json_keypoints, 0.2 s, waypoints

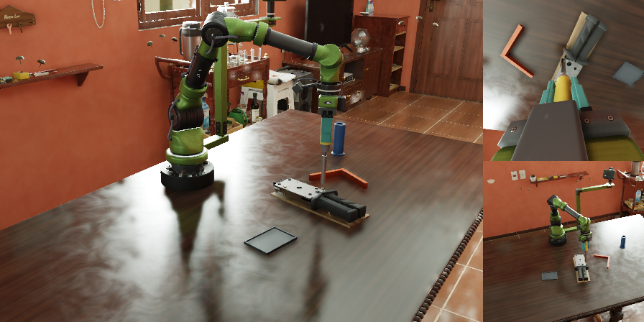R 414 122 199, 1 0 -100, 43 -90 0, 31. Camera 1021 -1156 658, -54 76 -36, 82 58 1
{"arm": {"points": [412.0, 121.5, 318.9, 403.0, 144.8, 198.9, 424.5, 99.0, 199.0]}}

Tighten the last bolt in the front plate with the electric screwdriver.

{"arm": {"points": [415.8, 122.8, 320.2, 409.0, 141.6, 200.1, 426.3, 104.9, 200.2]}}
